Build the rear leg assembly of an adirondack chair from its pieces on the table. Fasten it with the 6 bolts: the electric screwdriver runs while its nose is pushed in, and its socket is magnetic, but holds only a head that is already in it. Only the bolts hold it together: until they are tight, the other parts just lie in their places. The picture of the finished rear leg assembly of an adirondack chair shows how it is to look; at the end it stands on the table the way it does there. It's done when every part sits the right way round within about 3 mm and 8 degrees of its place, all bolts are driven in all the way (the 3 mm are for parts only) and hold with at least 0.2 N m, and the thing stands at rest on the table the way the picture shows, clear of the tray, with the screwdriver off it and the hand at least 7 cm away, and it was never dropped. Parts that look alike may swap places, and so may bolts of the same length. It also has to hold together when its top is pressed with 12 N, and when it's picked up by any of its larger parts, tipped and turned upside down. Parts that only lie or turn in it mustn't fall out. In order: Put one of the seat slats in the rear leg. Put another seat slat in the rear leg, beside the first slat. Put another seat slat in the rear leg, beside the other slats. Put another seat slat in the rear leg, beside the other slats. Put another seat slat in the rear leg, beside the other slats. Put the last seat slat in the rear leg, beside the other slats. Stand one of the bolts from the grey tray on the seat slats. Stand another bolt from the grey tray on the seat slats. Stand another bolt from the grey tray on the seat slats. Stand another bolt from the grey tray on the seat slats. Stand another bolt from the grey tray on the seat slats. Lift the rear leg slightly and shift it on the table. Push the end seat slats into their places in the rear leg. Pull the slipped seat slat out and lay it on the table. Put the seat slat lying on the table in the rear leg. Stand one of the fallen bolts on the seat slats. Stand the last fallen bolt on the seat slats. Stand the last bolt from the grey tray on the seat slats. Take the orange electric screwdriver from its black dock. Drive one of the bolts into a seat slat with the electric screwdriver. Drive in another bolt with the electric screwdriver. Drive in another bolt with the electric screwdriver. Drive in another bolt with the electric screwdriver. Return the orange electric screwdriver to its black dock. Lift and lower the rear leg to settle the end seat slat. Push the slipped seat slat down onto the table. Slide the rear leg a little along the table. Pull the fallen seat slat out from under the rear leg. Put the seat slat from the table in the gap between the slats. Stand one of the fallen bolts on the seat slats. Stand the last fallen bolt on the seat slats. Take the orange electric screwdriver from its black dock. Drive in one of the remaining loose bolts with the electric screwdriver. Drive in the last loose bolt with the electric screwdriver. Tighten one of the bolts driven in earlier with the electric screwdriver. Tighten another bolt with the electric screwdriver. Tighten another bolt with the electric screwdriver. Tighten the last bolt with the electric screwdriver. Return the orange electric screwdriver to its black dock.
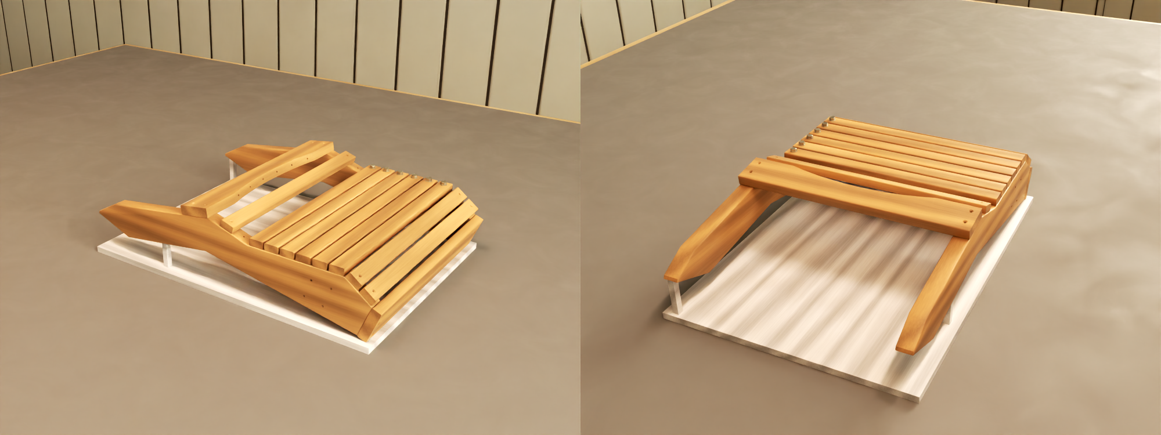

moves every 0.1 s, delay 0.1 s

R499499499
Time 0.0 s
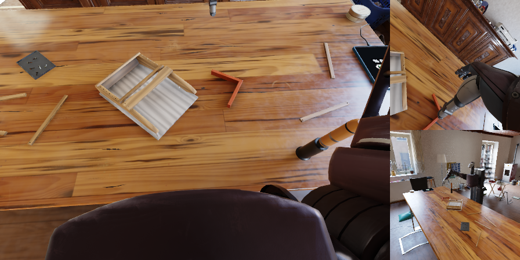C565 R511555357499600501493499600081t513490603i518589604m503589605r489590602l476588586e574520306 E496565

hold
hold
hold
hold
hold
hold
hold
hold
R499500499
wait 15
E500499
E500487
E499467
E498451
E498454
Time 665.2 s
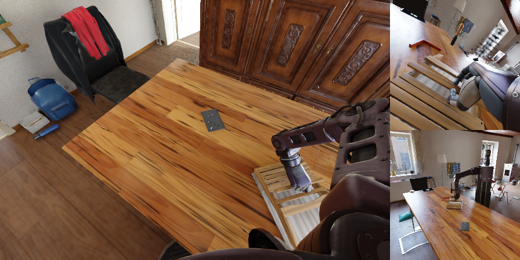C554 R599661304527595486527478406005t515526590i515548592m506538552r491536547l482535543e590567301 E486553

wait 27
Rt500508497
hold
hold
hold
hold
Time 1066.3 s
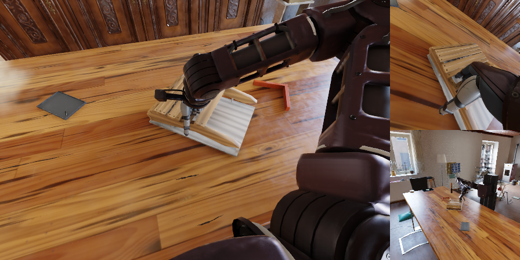C554 R495594326487597480490519598051t512495605i513580606m505537562r492534555l482533550e568528318 E476553

hold
hold
hold
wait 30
R499500500
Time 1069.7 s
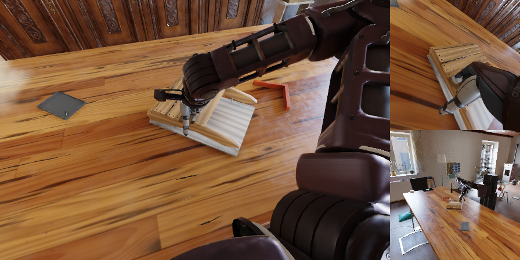C554 R495594326487597480490519598051t512495605i513580606m505537562r492534555l482533550e568528318 E476553

hold
hold
hold
hold
hold
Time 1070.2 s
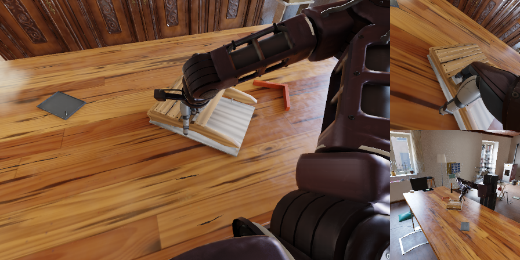C554 R495594326487597480490519598051t512495605i513580606m505537562r492534555l482533550e568528318 E476553

hold
hold
hold
hold
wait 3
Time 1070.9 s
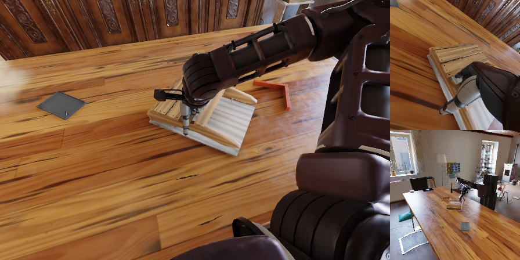C554 R495594326487597480490519598051t512495605i513580606m505537562r492534555l482533550e568528318 E476553

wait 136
R500498499
R500495499
R501491499
R500488499
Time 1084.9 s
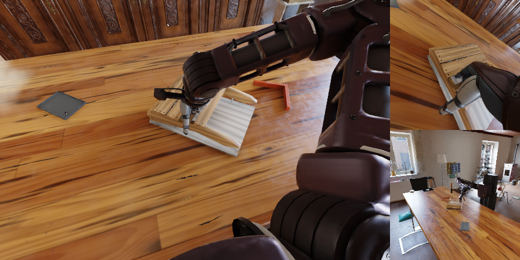C554 R495593326487597480489519598051t512495605i513580606m505537562r492534555l482533550e568528318 E476553

R500484498
R499480498e502488494
R499481499
R499487499
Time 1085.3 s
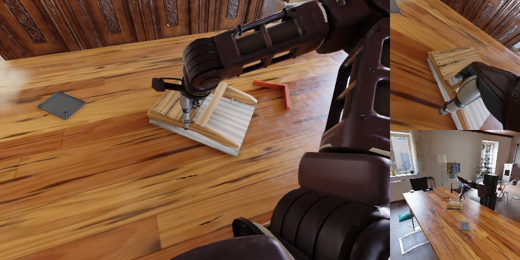C554 R495586326487597480490519598051t512495605i513580606m505537562r492534555l482533550e569525316 E476553

R499494500
hold
hold
hold
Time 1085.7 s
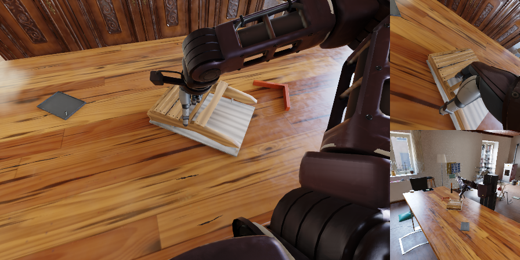C554 R495584326487597480490519598051t512495605i513580606m505537562r492534555l482533550e570523315 E476553

hold
hold
hold
hold
hold
hold
hold
hold
R499499499
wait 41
R500499499
R500495499
R500487499e501487500
R499479499e500477501
R499472499e500470502
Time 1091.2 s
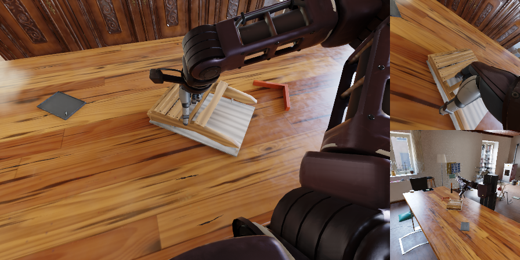C554 R495583326487597479490519598051t512495605i513580606m505537562r492534555l482533550e570522315 E476553

R499468499e500468502
R499466500e501466502
R499467499e500465503
R499470499e500468504
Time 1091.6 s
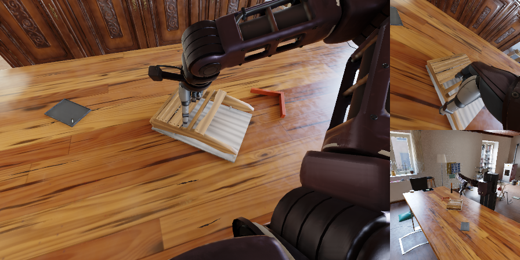C554 R495581326487597480490519598051t512495605i513580606m505537562r492534555l482533550e569520314 E476553

R500475499e501473506
R500483499e501482506
R500492499
hold
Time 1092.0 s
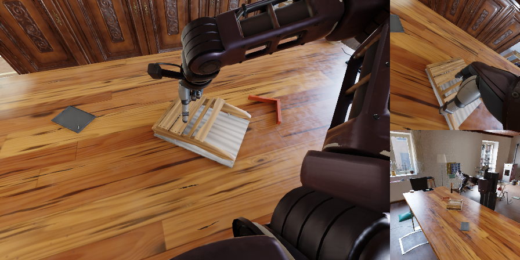C554 R495581326487597480490519598051t512495605i513580606m505537562r492534555l482533550e569520314 E476553

hold
hold
hold
hold
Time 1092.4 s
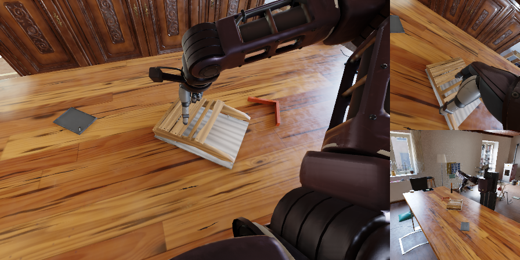C554 R495582326487597480490519598051t512495605i513580606m505537562r492534555l482533550e570521314 E476553

hold
B500495502
B499487506
B498477512
B498468516
